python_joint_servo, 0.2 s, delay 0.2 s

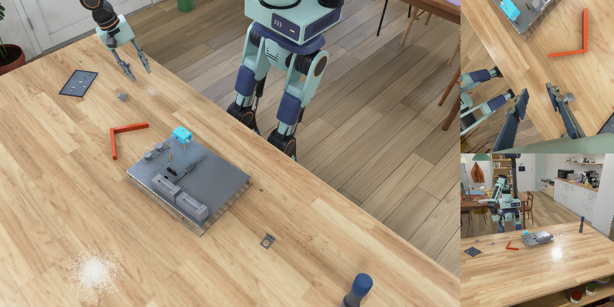R joints 10 56 -19 73 22 71 76, 540 -161 932, -22 20 -95, 91 -30 -28, 46. Torso joints 431. Base. Camera 1067 844 1765, -45 -48 -75, -73 69 0
arm.servo_j([0.175, 0.982, -0.323, 1.268, 0.383, 1.246, 1.325])
arm.gripper.move(0.046)
torso.move(0.431)
base.move(0.000, 0.000, 0.000)

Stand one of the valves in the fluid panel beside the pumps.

arm.servo_j([0.475, 1.029, -0.262, 1.261, 0.527, 1.299, 1.145])
arm.gripper.move(0.049)
